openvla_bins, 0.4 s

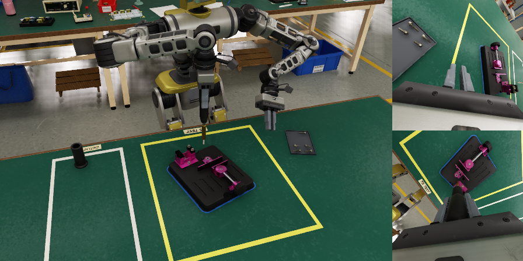R 25 -95 1071, 0 80 60, 7 59 -80, 34. L 284 -13 1287, -3 98 -21, -85 -13 -50, 12. Base. Camera 841, 0 -80 -60

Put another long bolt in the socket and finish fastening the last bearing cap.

76 143 118 128 128 128 56 170 122 144 191 66 127 27 128 128 128
